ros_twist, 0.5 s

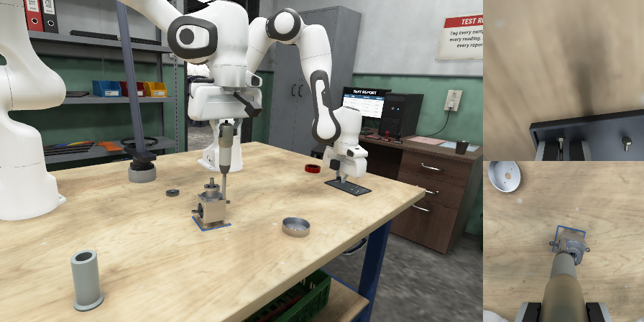R 458 34 258, 0 0 -100, 0 -100 0, 37. L 466 626 16, 0 0 -100, 96 -28 0, 10. Camera 1004 -402 389, -71 64 -28, 66 75 5

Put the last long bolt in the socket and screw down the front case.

right_twist: {linear: {x: 0.000, y: 0.000, z: 0.000}, angular: {x: 0.00, y: 0.00, z: 0.00}}
right_gripper: {position: 0.000}
left_twist: {linear: {x: 0.000, y: 0.000, z: 0.000}, angular: {x: 0.00, y: 0.00, z: 0.00}}
left_gripper: {position: 0.000}
